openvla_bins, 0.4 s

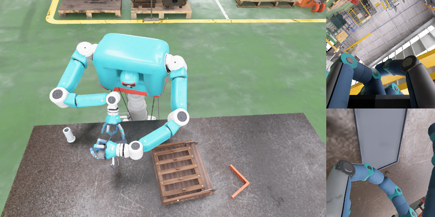R -287 151 1211, -7 96 27, -44 21 -87, 0, tips 0 -5 111, 76 0 121, 0 6 111, -75 0 122. L -343 193 1001, -100 -3 -3, -1 86 -50, 0, tips 0 -1 113, 5 0 76, 0 -10 75, -8 0 75. Base. Camera 1105, 4 -65 -76

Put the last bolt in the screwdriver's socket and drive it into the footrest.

132 120 126 101 236 152 0 128 128 128 128 128 128 128 128 128 128 128 128 128 128 128 128 128 128 1 128 128 128 128 128 128 128 128 128 128 128 128 128 128 128
